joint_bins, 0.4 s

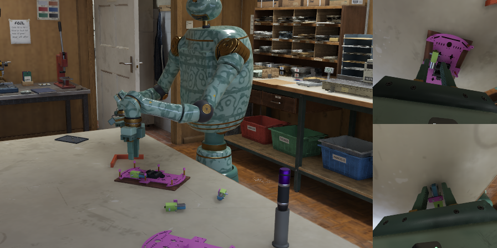R joints 10 35 -22 105 83 -117 -46, 353 -267 18, -8 14 -99, -92 -38 2, 34. L joints 43 17 -17 72 73 -134 9, 545 282 105, 0 0 -100, -78 -63 0, 28. Torso joints 363. Base. Camera 1173 1871 626, -46 -86 -23, -88 47 1

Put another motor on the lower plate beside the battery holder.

128 128 128 127 128 128 128 1 128 128 128 128 128 128 128 66 128 128 128 128
